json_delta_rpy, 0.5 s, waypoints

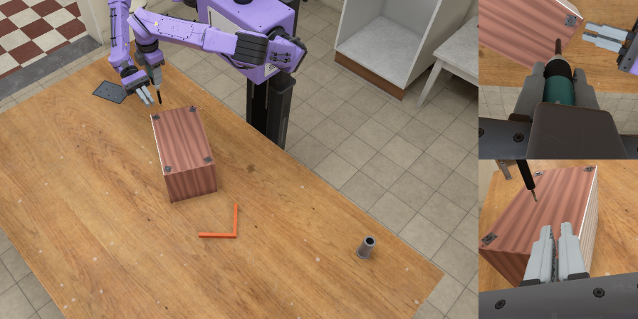R 450 -73 992, 11 96 -26, 99 -12 -3, 9. L 437 -12 1150, 0 0 -100, -8 -100 0, 31. Base. Camera 929 951 2122, -39 -44 -81, -74 67 0

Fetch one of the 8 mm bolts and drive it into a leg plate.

{"right": {"position": {"x": -29.5, "y": -121.8, "z": -40.0}, "rotation": {"roll": -8.8, "pitch": 6.5, "yaw": -2.0}}, "left": {"position": {"x": -102.8, "y": 17.7, "z": -40.0}, "rotation": {"roll": 0.2, "pitch": 0.0, "yaw": -42.6}, "grip": 0.00}, "base": {"forward": 0.6, "left": 0.0, "turn_left": 0.0}}
